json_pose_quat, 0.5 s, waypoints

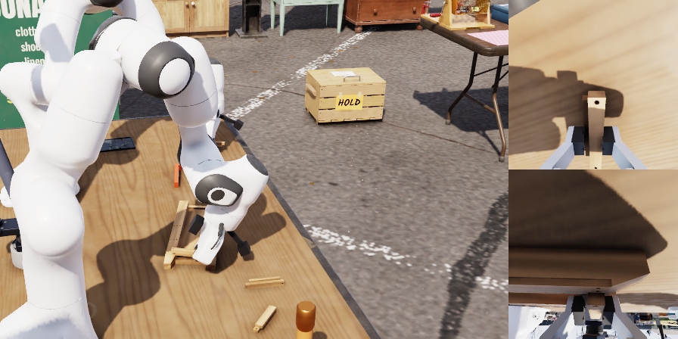R 394 -118 36, -47 18 -86, -31 -95 -3, 15. L 578 541 36, 1 0 -100, -38 -92 -1, 15. Camera 111 -1511 940, 26 86 -43, 96 -28 2
{"right": {"position": [0.394, -0.118, 0.036], "rotation": [0.054, -0.954, 0.148, 0.254], "gripper": 0.015}, "left": {"position": [0.578, 0.541, 0.036], "rotation": [0.003, -0.981, 0.196, -0.002], "gripper": 0.015}}

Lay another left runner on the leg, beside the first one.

{"right": {"position": [0.392, -0.118, 0.037], "rotation": [0.054, -0.957, 0.147, 0.244], "gripper": 0.000}, "left": {"rotation": [-0.002, -0.981, 0.193, -0.003], "gripper": 0.000}}
